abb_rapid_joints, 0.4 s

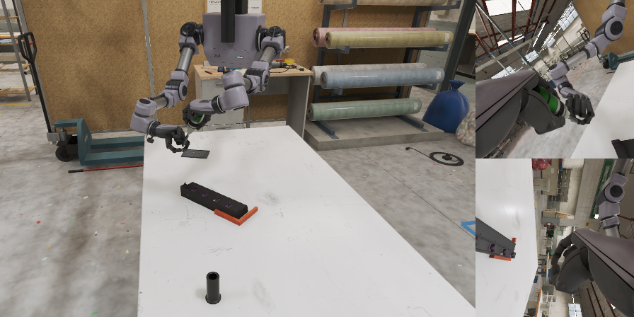R joints 43 -3 54 72 -87 -141, 644 -5 253, 55 66 -51, -65 72 24, 0, tips 15 41 108, 21 51 109, 5 45 63, -12 43 56, -28 41 51. L joints 63 -2 44 66 -101 -75, 648 51 382, -6 -46 -89, 8 88 -46, 29, tips 15 -24 124, 22 -68 125, 5 -67 125, -12 -43 56, -28 -40 51. Torso joints 563. Base. Camera 1727 560 831, -85 -26 -45, -30 95 2
T_ROB_R: MoveAbsJ [43.0,-3.5,53.6,71.6,-87.0,-141.4], vmax, fine, tool0;
T_ROB_R: g_MoveTo 0.0;
T_ROB_R: Set_thumb [15.2,40.5,107.7];
T_ROB_R: Set_index [21.2,51.3,109.4];
T_ROB_R: Set_middle [5.0,44.8,62.9];
T_ROB_R: Set_ring [-11.8,42.7,55.7];
T_ROB_R: Set_little [-27.9,40.7,50.7];
T_ROB_L: MoveAbsJ [63.4,-1.5,43.9,66.0,-101.3,-75.4], vmax, fine, tool0;
T_ROB_L: g_MoveTo 29.1;
T_ROB_L: Set_thumb [15.0,-23.6,124.4];
T_ROB_L: Set_index [22.3,-67.9,125.5];
T_ROB_L: Set_middle [5.0,-67.5,125.5];
T_ROB_L: Set_ring [-11.8,-42.9,55.8];
T_ROB_L: Set_little [-27.7,-40.1,50.6];
Set_torso [562.9];
Set_base [0.0,0.0,0.0];

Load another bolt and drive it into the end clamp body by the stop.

T_ROB_R: MoveAbsJ [43.1,-3.5,53.4,71.7,-86.9,-141.5], vmax, fine, tool0;
T_ROB_R: Set_thumb [17.0,46.3,104.6];
T_ROB_R: Set_index [21.2,46.3,106.3];
T_ROB_R: Set_middle [5.0,44.9,63.4];
T_ROB_R: Set_ring [-11.6,42.8,56.3];
T_ROB_R: Set_little [-27.7,40.8,50.7];
T_ROB_L: MoveAbsJ [63.5,-1.5,43.8,66.0,-101.3,-75.4], vmax, fine, tool0;
T_ROB_L: g_MoveTo 13.7;
T_ROB_L: Set_thumb [18.0,-50.5,115.4];
T_ROB_L: Set_index [22.3,-56.0,121.5];
T_ROB_L: Set_middle [4.0,-55.5,120.5];
T_ROB_L: Set_ring [-11.6,-43.0,55.7];
T_ROB_L: Set_little [-27.5,-40.2,50.5];
Set_base [0.0,-0.1,0.0];
